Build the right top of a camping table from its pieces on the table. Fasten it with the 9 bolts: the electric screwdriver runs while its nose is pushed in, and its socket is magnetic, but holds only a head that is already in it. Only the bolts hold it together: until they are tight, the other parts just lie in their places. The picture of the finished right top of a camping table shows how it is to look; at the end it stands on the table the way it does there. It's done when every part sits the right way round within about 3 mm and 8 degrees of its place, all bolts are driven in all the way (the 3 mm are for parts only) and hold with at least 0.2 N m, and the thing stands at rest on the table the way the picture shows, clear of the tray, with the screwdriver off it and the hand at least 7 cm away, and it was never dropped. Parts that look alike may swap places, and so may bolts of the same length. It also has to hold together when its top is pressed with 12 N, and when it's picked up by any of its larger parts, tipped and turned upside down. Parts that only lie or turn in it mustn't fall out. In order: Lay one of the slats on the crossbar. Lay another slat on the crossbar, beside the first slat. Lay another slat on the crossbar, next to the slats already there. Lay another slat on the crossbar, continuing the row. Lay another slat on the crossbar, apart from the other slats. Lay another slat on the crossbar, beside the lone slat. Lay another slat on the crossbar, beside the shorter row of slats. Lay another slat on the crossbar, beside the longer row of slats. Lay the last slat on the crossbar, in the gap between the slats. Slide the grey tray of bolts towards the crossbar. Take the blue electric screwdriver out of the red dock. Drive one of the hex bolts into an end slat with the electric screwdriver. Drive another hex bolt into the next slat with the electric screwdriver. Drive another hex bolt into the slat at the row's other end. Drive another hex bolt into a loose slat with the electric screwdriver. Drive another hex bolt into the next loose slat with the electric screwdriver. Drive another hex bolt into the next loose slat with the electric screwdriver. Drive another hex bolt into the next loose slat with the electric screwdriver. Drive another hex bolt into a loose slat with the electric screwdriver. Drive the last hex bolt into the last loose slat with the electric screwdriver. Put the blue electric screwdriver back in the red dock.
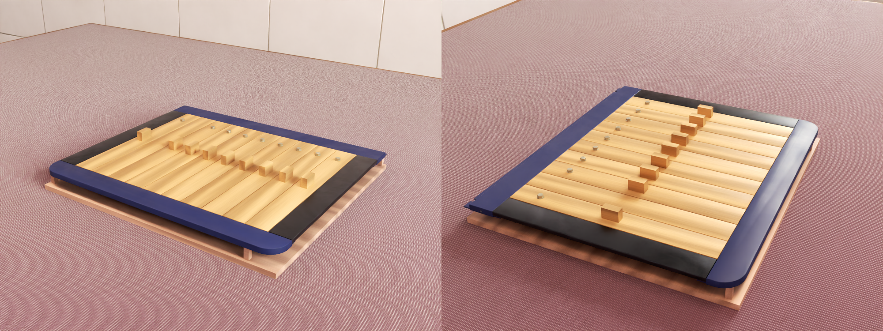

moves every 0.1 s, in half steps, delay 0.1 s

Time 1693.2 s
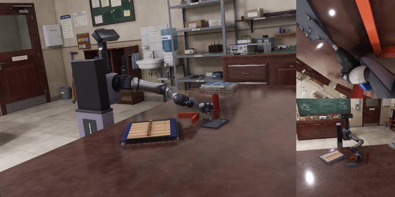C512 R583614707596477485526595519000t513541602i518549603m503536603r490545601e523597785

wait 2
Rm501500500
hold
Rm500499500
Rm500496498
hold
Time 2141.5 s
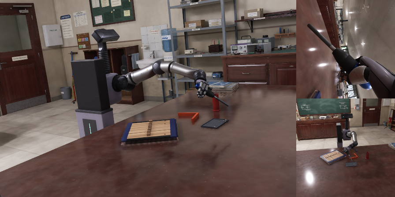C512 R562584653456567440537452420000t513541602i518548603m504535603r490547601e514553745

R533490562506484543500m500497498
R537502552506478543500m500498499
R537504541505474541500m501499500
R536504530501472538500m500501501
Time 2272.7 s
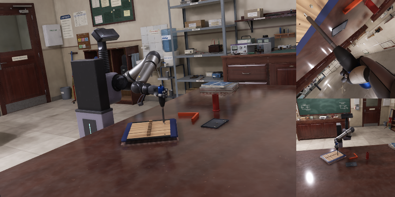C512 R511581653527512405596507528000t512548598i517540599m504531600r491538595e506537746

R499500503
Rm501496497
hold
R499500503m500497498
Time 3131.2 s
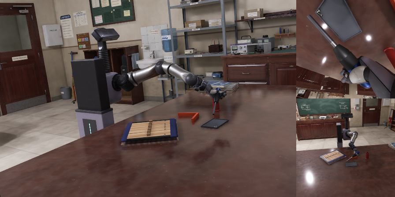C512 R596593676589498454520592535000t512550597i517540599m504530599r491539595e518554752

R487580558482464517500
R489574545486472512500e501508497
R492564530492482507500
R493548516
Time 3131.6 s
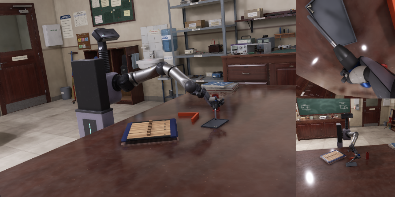C512 R595606684596502471507596528000t512550597i517540599m504530599r491539595e519556754

R495528507499496503500
hold
hold
R498496501499500503500
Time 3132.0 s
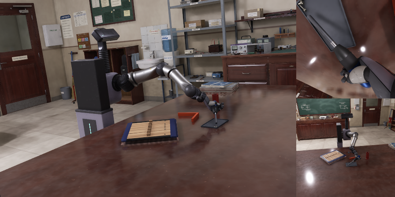C512 R594611685596502474505596528000t512550597i517540599m504530599r491539595e519557753

hold
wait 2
R498496504498500501500
hold
hold
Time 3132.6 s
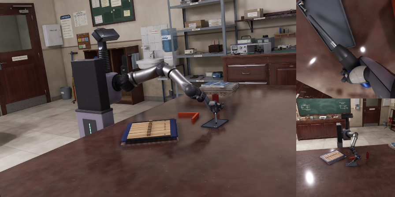C512 R594611685596503474504596527000t512550597i517540599m504530599r491539595e519557753

hold
hold
R498496501
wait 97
R496500500499498503500
R491508496501492509500
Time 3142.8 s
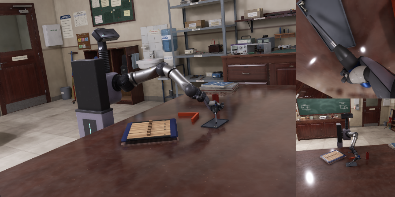C512 R594611685596503474504596527000t512550597i517540599m504530599r491539595e519557753

R487514494502488511500
R484518493501488513500
R487518494502490511500
R493514495
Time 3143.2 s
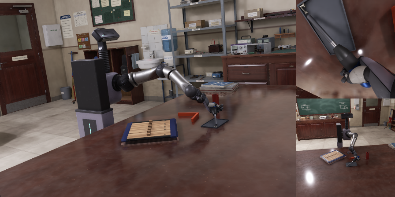C512 R592614684598509480497596528000t512550597i517540599m504530599r491539595e519560750

hold
hold
R498500501
hold
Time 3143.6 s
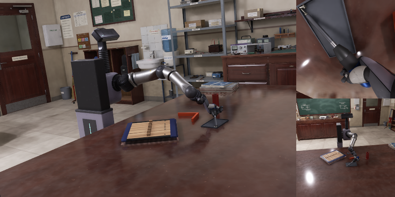C512 R592615683598510481495596528000t512550597i517540599m504530599r491539595e518561749

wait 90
R497496502
hold
hold
R497498502
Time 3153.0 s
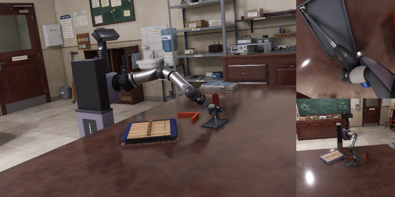C512 R592615683598510481495596528000t512550597i517540599m504530599r491539595e518561749

hold
R498498501
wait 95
R497498499
R496496498
hold
R496496498
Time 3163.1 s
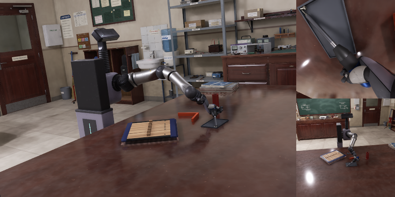C512 R592615683598510481495596528000t512550597i517540599m504530599r491539595e518561748

R497498499
R496498498
hold
R496498498
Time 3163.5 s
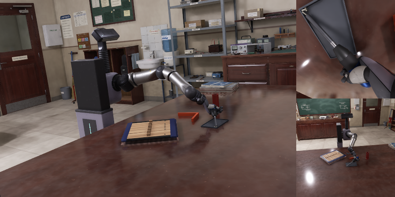C512 R592615682598510481495596528000t512550597i517540599m504530599r491539595e518561748

R499498498
R498498497
hold
R497496499
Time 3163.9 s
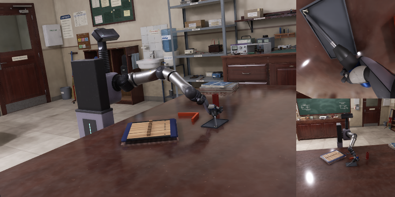C512 R592615682598510481495596528000t512550597i517540599m504530599r491539595e518562747

R498496501
hold
hold
hold
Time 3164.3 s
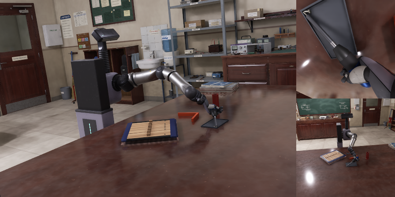C512 R592615681598510481495596528000t512550597i517540599m504530599r491539595e518562747

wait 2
R498494504
R500488507
R500480512
R501476518
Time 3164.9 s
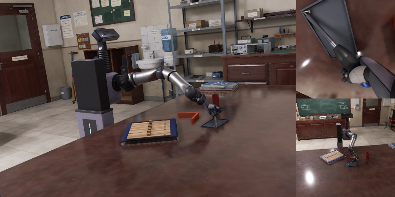C512 R592615682598510481495596528000t512550597i517540599m504530599r491539595e518561747

R501478522
R499484519
hold
hold
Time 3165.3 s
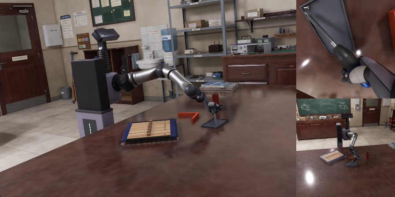C512 R592612684598510481495596528000t512550597i517540599m504530599r491539595e518558750

hold
hold
hold
hold
hold
R498496501
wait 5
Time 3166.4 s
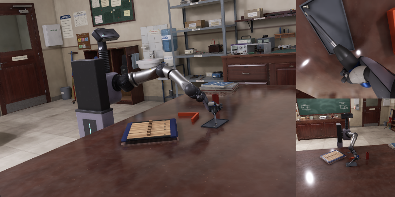C512 R592612685598510481495596528000t512550597i517540599m504530599r491539595e518558750

hold
hold
hold
hold
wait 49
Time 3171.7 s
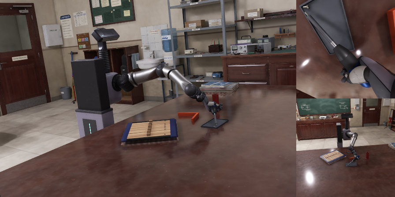C512 R592612685598510481495596528000t512550597i517540599m504530599r491539595e518558750

hold
hold
hold
hold
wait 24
